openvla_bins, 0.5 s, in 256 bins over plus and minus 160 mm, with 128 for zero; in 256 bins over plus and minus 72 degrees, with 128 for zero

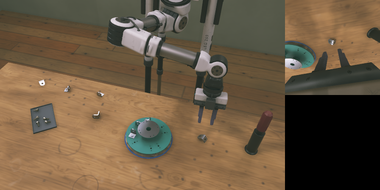R 240 95 990, -5 85 52, 97 17 -19, 34. Base. Camera 869, -1 -71 -70

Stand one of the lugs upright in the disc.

123 143 145 102 92 90 80 128 128 128
